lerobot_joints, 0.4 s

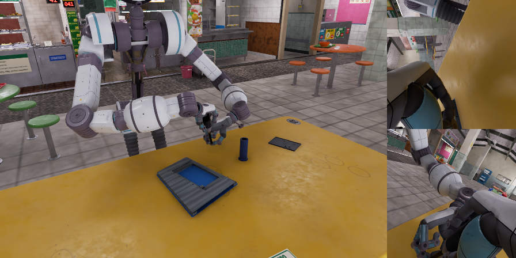R joints 65 21 -65 100 97 -66 -48, 482 193 933, -23 26 -94, -33 88 33, 24, tips 19 31 152, 33 73 154, 8 77 154. L joints 3 47 -6 111 107 -68 -152, 458 230 807, 59 -59 -54, 71 70 0, 0, tips 25 -50 132, 28 -67 135, 9 -55 81. Torso joints 519. Base. Camera 1529 -368 1458, -83 38 -42, 43 90 -3
{"right_j1.pos": 65.0, "right_j2.pos": 20.6, "right_j3.pos": -65.3, "right_j4.pos": 100.1, "right_j5.pos": 97.0, "right_j6.pos": -66.1, "right_j7.pos": -48.0, "right_grip.pos": 20, "right_thumb_x.pos": 19.2, "right_thumb_y.pos": 30.6, "right_thumb_z.pos": 152.4, "right_index_x.pos": 33.1, "right_index_y.pos": 72.6, "right_index_z.pos": 153.7, "right_middle_x.pos": 8.5, "right_middle_y.pos": 77.0, "right_middle_z.pos": 154.0, "left_j1.pos": 3.1, "left_j2.pos": 46.9, "left_j3.pos": -6.4, "left_j4.pos": 110.8, "left_j5.pos": 106.6, "left_j6.pos": -68.1, "left_j7.pos": -152.3, "left_grip.pos": 0, "left_thumb_x.pos": 24.6, "left_thumb_y.pos": -50.4, "left_thumb_z.pos": 132.4, "left_index_x.pos": 27.6, "left_index_y.pos": -66.5, "left_index_z.pos": 135.0, "left_middle_x.pos": 9.0, "left_middle_y.pos": -54.9, "left_middle_z.pos": 80.6, "t1.pos": 519.2, "forward.pos": 0.0, "left.pos": 0.0, "turn_left.pos": 0.0}

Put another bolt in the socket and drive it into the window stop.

{"right_j1.pos": 63.6, "right_j2.pos": 23.4, "right_j3.pos": -65.7, "right_j4.pos": 105.3, "right_j5.pos": 87.4, "right_j6.pos": -58.6, "right_j7.pos": -27.7, "right_grip.pos": 7, "right_thumb_x.pos": 22.9, "right_thumb_y.pos": 60.6, "right_thumb_z.pos": 143.3, "right_index_x.pos": 30.8, "right_index_y.pos": 59.0, "right_index_z.pos": 148.3, "right_middle_x.pos": 7.6, "right_middle_y.pos": 60.7, "right_middle_z.pos": 146.7, "left_j1.pos": 3.0, "left_j2.pos": 47.0, "left_j3.pos": -6.4, "left_j4.pos": 110.8, "left_j5.pos": 106.6, "left_j6.pos": -68.1, "left_j7.pos": -152.2, "left_grip.pos": 0, "left_thumb_x.pos": 24.7, "left_thumb_y.pos": -51.8, "left_thumb_z.pos": 131.5, "left_index_x.pos": 27.7, "left_index_y.pos": -64.5, "left_index_z.pos": 133.7, "left_middle_x.pos": 9.0, "left_middle_y.pos": -54.9, "left_middle_z.pos": 80.7, "t1.pos": 519.2, "forward.pos": 0.1, "left.pos": 0.1, "turn_left.pos": 0.0}
